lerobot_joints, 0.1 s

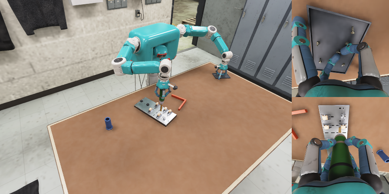R joints 69 66 -52 93 -92 101 -15, 494 -354 210, -1 -3 -100, -58 -82 3, 28, tips 0 -21 122, 22 0 122, 0 20 123, -19 0 122. L joints 55 76 -76 82 -89 63 -139, 451 504 3, 0 0 -100, -92 -40 0, 6, tips 0 10 111, 87 0 115, 0 -10 111, -87 0 116. Torso joints 412. Base. Camera 1071 -954 895, -60 48 -65, 63 78 0
{"right_j1.pos": 68.8, "right_j2.pos": 66.3, "right_j3.pos": -51.9, "right_j4.pos": 92.5, "right_j5.pos": -91.6, "right_j6.pos": 100.7, "right_j7.pos": -14.9, "right_grip.pos": 22, "right_thumb_x.pos": 0.0, "right_thumb_y.pos": -21.4, "right_thumb_z.pos": 121.5, "right_index_x.pos": 21.6, "right_index_y.pos": 0.0, "right_index_z.pos": 122.0, "right_middle_x.pos": 0.0, "right_middle_y.pos": 19.6, "right_middle_z.pos": 123.0, "right_ring_x.pos": -19.3, "right_ring_y.pos": 0.0, "right_ring_z.pos": 121.9, "left_j1.pos": 54.5, "left_j2.pos": 76.3, "left_j3.pos": -76.5, "left_j4.pos": 82.1, "left_j5.pos": -89.0, "left_j6.pos": 63.0, "left_j7.pos": -139.1, "left_grip.pos": 5, "left_thumb_x.pos": 0.0, "left_thumb_y.pos": 9.9, "left_thumb_z.pos": 111.3, "left_index_x.pos": 87.1, "left_index_y.pos": 0.0, "left_index_z.pos": 115.5, "left_middle_x.pos": 0.0, "left_middle_y.pos": -9.9, "left_middle_z.pos": 110.7, "left_ring_x.pos": -86.7, "left_ring_y.pos": 0.0, "left_ring_z.pos": 116.3, "t1.pos": 411.7, "forward.pos": 0.0, "left.pos": 0.0, "turn_left.pos": 0.0}

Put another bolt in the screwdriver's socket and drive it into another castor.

{"right_j1.pos": 68.9, "right_j2.pos": 66.3, "right_j3.pos": -51.9, "right_j4.pos": 92.5, "right_j5.pos": -91.5, "right_j6.pos": 100.8, "right_j7.pos": -14.8, "right_grip.pos": 10, "right_thumb_x.pos": 0.0, "right_thumb_y.pos": 9.6, "right_thumb_z.pos": 100.5, "right_index_x.pos": -21.4, "right_index_y.pos": -5.0, "right_index_z.pos": 83.9, "right_middle_x.pos": 1.0, "right_middle_y.pos": -21.4, "right_middle_z.pos": 87.8, "right_ring_x.pos": 20.7, "right_ring_y.pos": -5.0, "right_ring_z.pos": 87.8, "left_j1.pos": 54.2, "left_j2.pos": 76.0, "left_j3.pos": -76.5, "left_j4.pos": 81.9, "left_j5.pos": -89.0, "left_j6.pos": 62.5, "left_j7.pos": -139.2, "left_grip.pos": 4, "left_thumb_x.pos": 0.0, "left_thumb_y.pos": 7.4, "left_thumb_z.pos": 111.2, "left_index_x.pos": 91.1, "left_index_y.pos": 0.0, "left_index_z.pos": 112.5, "left_middle_x.pos": 0.0, "left_middle_y.pos": -8.0, "left_middle_z.pos": 111.1, "left_ring_x.pos": -91.2, "left_ring_y.pos": 0.0, "left_ring_z.pos": 112.3, "t1.pos": 411.7, "forward.pos": 0.0, "left.pos": 0.0, "turn_left.pos": 0.0}
